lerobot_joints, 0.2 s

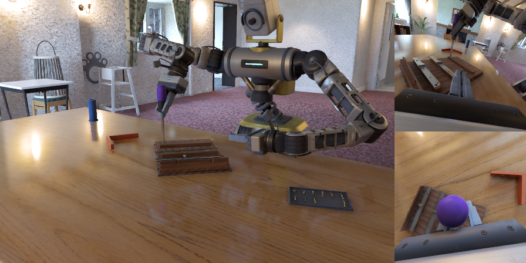R joints 112 47 -107 124 71 -80 91, 455 -176 921, 50 -9 -86, -19 -98 0, 29. L joints 25 50 -41 100 138 -57 91, 401 89 849, 0 -100 -9, -100 0 0, 2. Torso joints 312. Base. Camera 1312 636 1151, -77 -59 -26, -61 79 0
{"right_j1.pos": 111.6, "right_j2.pos": 46.5, "right_j3.pos": -106.5, "right_j4.pos": 124.0, "right_j5.pos": 71.3, "right_j6.pos": -80.4, "right_j7.pos": 90.6, "right_grip.pos": 26, "left_j1.pos": 25.3, "left_j2.pos": 49.5, "left_j3.pos": -41.0, "left_j4.pos": 99.5, "left_j5.pos": 138.4, "left_j6.pos": -56.9, "left_j7.pos": 91.0, "left_grip.pos": 2, "t1.pos": 311.6, "forward.pos": 0.0, "left.pos": 0.0, "turn_left.pos": 0.0}

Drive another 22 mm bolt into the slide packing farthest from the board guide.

{"right_j1.pos": 115.4, "right_j2.pos": 45.7, "right_j3.pos": -105.3, "right_j4.pos": 122.7, "right_j5.pos": 76.2, "right_j6.pos": -82.0, "right_j7.pos": 88.9, "right_grip.pos": 0, "left_j1.pos": 25.5, "left_j2.pos": 49.7, "left_j3.pos": -40.9, "left_j4.pos": 99.9, "left_j5.pos": 138.4, "left_j6.pos": -56.8, "left_j7.pos": 91.5, "left_grip.pos": 0, "t1.pos": 308.4, "forward.pos": 0.0, "left.pos": 0.0, "turn_left.pos": 0.0}
